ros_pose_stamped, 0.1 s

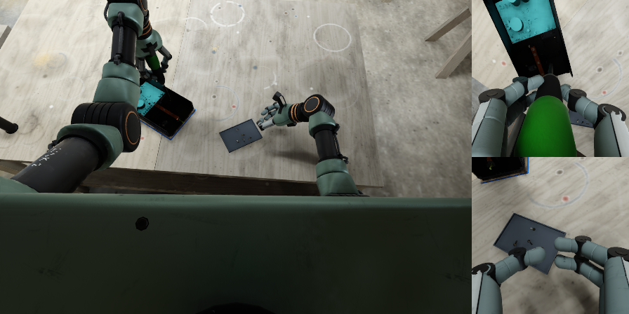R 550 -94 92, 31 61 -73, 81 -57 -13, 9, tips 0 -14 129, 12 12 131, -12 12 131. L 634 255 238, -1 3 -100, 59 -81 -3, 20, tips 0 19 145, 12 -16 146, -12 -19 146. Base. Camera 111 -8 830, 36 1 -93, 1 -100 -1
right_pose: {position: {x: 0.5497, y: -0.0935, z: 0.0920}, orientation: {x: -0.835, y: -0.408, z: -0.295, w: 0.224}}
right_gripper: {position: 0.0087}
right_thumb: {thumb_x: 0.0000, thumb_y: -0.0135, thumb_z: 0.1294}
right_index: {index_x: 0.0115, index_y: 0.0122, index_z: 0.1306}
right_middle: {middle_x: -0.0115, middle_y: 0.0123, middle_z: 0.1305}
left_pose: {position: {x: 0.6336, y: 0.2551, z: 0.2379}, orientation: {x: -0.950, y: -0.310, z: -0.001, w: 0.016}}
left_gripper: {position: 0.0197}
left_thumb: {thumb_x: 0.0000, thumb_y: 0.0193, thumb_z: 0.1449}
left_index: {index_x: 0.0115, index_y: -0.0161, index_z: 0.1459}
left_middle: {middle_x: -0.0115, middle_y: -0.0189, middle_z: 0.1458}
base: {forward: 0.0000, left: 0.0000, turn_left: 0.000}

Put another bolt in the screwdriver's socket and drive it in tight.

right_pose: {position: {x: 0.5496, y: -0.0896, z: 0.0927}, orientation: {x: -0.835, y: -0.408, z: -0.294, w: 0.222}}
right_gripper: {position: 0.0090}
right_thumb: {thumb_x: 0.0000, thumb_y: -0.0130, thumb_z: 0.1298}
right_index: {index_x: 0.0115, index_y: 0.0124, index_z: 0.1305}
right_middle: {middle_x: -0.0115, middle_y: 0.0124, middle_z: 0.1305}
left_pose: {position: {x: 0.6335, y: 0.2597, z: 0.2378}, orientation: {x: -0.950, y: -0.311, z: -0.001, w: 0.014}}
left_gripper: {position: 0.0051}
left_thumb: {thumb_x: 0.0000, thumb_y: -0.0110, thumb_z: 0.1298}
left_index: {index_x: 0.0115, index_y: 0.0097, index_z: 0.1331}
left_middle: {middle_x: -0.0115, middle_y: 0.0071, middle_z: 0.1338}
base: {forward: 0.0001, left: 0.0000, turn_left: 0.000}
